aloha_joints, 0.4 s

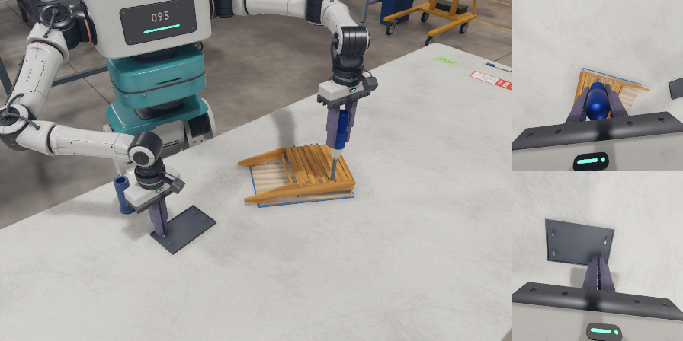R joints 62 36 -76 91 -112 88 36, 472 -182 18, -2 -1 -100, 29 -96 0, 4. L joints 93 37 -89 66 -89 94 -149, 582 280 201, 1 0 -100, 4 -100 0, 37. Torso joints 355. Base. Camera 1226 -339 809, -67 39 -63, 51 86 0
[1.631, 0.640, -1.547, 1.151, -1.554, 1.635, -2.593, 0.29, 1.076, 0.626, -1.328, 1.590, -1.956, 1.540, 0.634, 0.03, 0.355, 0.000, 0.000, 0.000]

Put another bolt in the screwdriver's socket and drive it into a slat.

[1.629, 0.642, -1.548, 1.154, -1.555, 1.631, -2.577, 0.21, 1.070, 0.622, -1.332, 1.577, -1.956, 1.534, 0.626, 0.05, 0.355, 0.000, 0.000, 0.000]
